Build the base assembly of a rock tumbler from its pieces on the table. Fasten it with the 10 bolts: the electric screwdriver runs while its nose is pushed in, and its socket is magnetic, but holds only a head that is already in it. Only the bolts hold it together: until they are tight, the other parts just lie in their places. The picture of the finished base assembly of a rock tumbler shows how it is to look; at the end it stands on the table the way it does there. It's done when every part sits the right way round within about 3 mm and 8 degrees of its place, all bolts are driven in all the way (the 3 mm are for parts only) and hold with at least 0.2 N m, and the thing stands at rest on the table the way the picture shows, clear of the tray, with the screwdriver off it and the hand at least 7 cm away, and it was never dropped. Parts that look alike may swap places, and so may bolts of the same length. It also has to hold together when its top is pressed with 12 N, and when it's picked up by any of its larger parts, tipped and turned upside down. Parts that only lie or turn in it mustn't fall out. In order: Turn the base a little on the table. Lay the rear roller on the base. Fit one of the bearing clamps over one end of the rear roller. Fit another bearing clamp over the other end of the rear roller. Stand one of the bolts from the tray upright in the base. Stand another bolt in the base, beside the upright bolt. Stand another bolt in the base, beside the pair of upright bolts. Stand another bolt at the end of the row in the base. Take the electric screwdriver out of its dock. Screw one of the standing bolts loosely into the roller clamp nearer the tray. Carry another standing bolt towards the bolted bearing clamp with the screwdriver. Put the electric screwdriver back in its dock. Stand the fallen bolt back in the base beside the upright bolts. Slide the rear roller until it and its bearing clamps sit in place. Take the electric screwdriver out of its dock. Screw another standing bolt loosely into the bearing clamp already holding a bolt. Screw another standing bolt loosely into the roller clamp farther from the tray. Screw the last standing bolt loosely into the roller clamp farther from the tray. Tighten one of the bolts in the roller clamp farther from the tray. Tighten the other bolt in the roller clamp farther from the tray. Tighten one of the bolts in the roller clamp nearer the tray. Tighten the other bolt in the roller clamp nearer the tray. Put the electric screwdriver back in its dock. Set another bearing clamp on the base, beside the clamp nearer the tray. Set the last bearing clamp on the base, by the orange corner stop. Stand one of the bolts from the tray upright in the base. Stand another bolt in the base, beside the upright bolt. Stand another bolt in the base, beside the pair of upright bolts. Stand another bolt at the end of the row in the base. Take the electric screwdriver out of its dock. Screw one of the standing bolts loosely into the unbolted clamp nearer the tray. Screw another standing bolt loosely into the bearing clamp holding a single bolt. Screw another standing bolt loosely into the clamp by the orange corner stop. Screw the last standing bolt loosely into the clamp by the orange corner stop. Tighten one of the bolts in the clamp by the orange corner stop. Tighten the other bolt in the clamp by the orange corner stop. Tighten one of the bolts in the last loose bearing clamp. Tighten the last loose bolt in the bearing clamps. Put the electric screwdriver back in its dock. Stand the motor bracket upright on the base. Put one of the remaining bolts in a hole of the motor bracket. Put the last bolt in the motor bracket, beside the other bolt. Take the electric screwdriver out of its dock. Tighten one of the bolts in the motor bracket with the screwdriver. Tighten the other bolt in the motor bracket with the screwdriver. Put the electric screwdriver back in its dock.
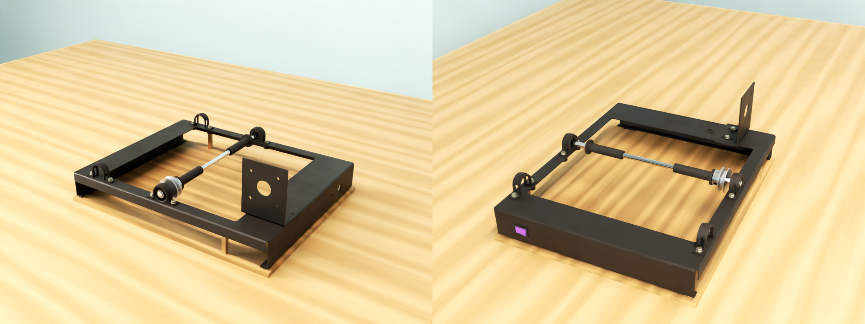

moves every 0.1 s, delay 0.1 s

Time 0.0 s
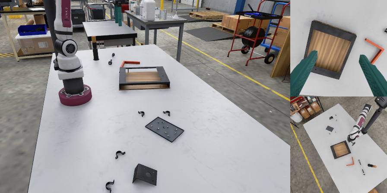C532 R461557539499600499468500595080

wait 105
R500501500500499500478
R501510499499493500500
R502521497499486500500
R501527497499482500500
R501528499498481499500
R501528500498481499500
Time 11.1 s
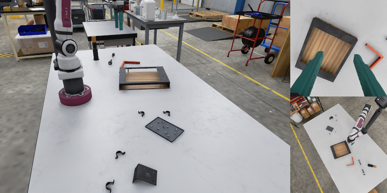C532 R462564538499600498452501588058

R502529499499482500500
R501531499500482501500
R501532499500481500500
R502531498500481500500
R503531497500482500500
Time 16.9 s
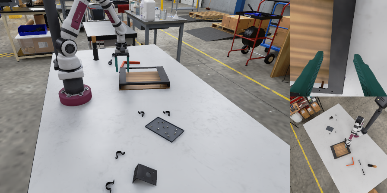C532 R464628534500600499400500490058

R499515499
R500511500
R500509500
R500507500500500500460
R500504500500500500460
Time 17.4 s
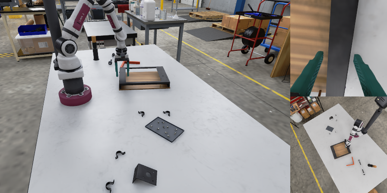C532 R464636533500600499400500490058

R500501500500500500460
R500500500500500500460
R500500500500500500490
R500500500500500500490
R500500500500500500490
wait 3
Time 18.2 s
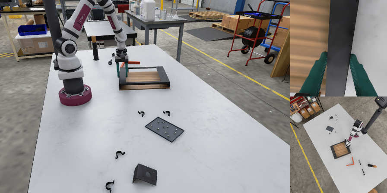C532 R464637533500600499400500490040

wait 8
R500500500500501499500
R499499503500504500500
R499499506500507500500
R499499508500511500500
R499499509501513500500
R499499510501515500500
R499499510500517500500
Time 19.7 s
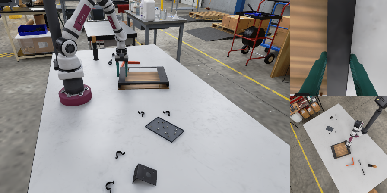C532 R463637536499600499400499500041

R499499510500517500500
R500499511500516499500
R500499512500515499500
R501499512500514499500
R502499511500513500500
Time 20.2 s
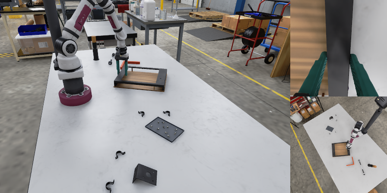C532 R463637542499600499404499527042

R502499511501512500500
R502499510501511499500
R503499510501511499500
R503499508500510500500
R502499507500509500500
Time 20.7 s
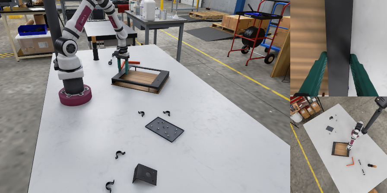C532 R464637547499600499411500546042

R502499506500508500500
R502499506500507499500
R501499503500505499500
hold
hold
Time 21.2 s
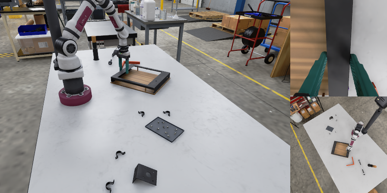C532 R465637550499600499416499554042

hold
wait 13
R501499500500502500516
hold
R500500500500502499500
hold
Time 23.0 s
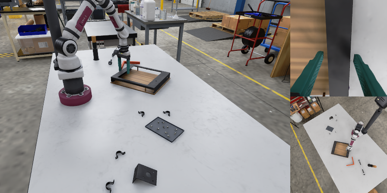C532 R465637551499600500417499555058

R500500500
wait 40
R500499500
R500494501
R499487503500499500500
R497483508501497500500
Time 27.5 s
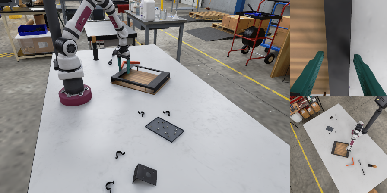C532 R465637551500600500417500556058

R494482515502495499487
R490483525503492499500
R487484534504490498500
R483488540505488498500
R480491543505487499500
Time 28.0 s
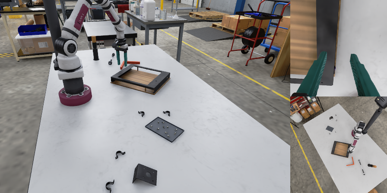C532 R461627561502600504411500546045

R479492544506487499500
R478493544506488499500
R478494545506489499500
R478497547507489499500
R479499548507489499500
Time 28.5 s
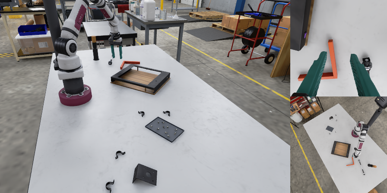C532 R450623584503599512403500526045

R480502548507489499500
R480503547507490499500
R481502545507491500500
R482501542507492500500
R484501538507493500500
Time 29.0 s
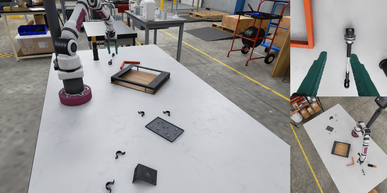C532 R439623608501597523400500507045

R486502532506494499500
R488503526505495499500
R492503516
hold
hold
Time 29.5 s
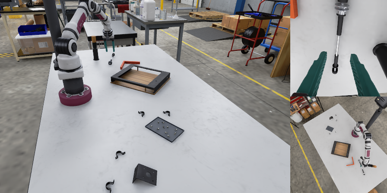C532 R432624623500595530400501497045

hold
hold
hold
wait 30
R500501500500500500468
R501510501
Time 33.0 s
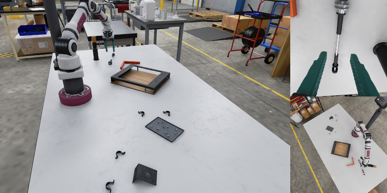C532 R432624623500595531400500497045

R501519501500500501500
R501524501
R501524501
R501522502500501500500
R501519501
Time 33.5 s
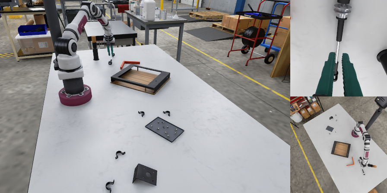C532 R432634624499595531400499497013

R500515501
R501512502
R500509502
R500507501
hold
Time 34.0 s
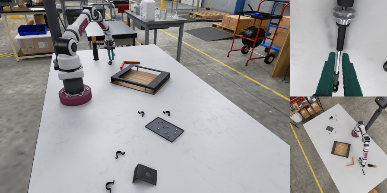C532 R433641625499595531400499498013

hold
R500500500
hold
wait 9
R500500500500500500496
hold
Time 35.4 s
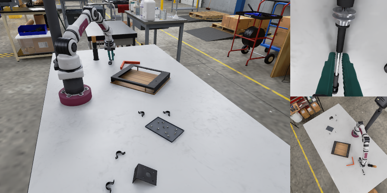C532 R433642625499595531400500498013

R500500500500500500497
R500500500500500500497
hold
hold
R500500500500500500504
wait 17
R501495498
R503488494
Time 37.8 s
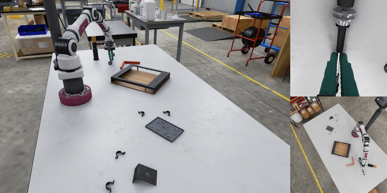C532 R433642625499595531400500498006

R508483487499501501500
R513483480
R518484471498502501500
R522485463497502502500
R526486458497503502500
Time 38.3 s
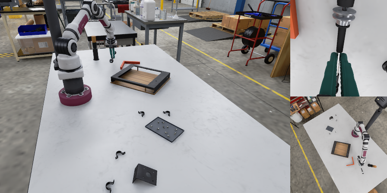C532 R438635616498595531400498500006

R530487456498504502500
R531488456498505501500
R529490456498505501500
R528491456499506501500
R529492455499506501500
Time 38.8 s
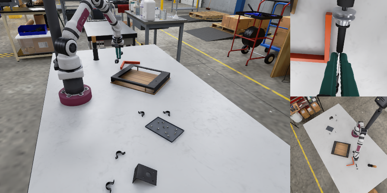C532 R453628594497596529400495507006

R529491454499507500500
R528491453500508500500
R528493454500508499500
R529496456500509499500
R529497455500509498500
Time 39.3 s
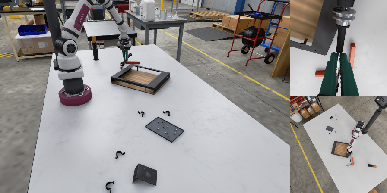C532 R468624570501595531402494520006

R529497452500510498500
R528498452500510498500
R527500454500510498500
R525502459499509497500
R522503463499509497500
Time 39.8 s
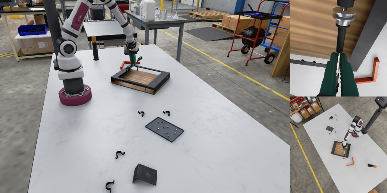C532 R483622546508594532407496536006

R517505470499507498500
R513506478499505498500
R508508486499503499500
R505509491499502499500
R502507496
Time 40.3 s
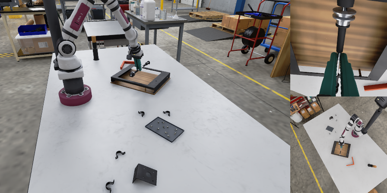C532 R491625533515594530411499546006

hold
hold
hold
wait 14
R500501500
R500503499
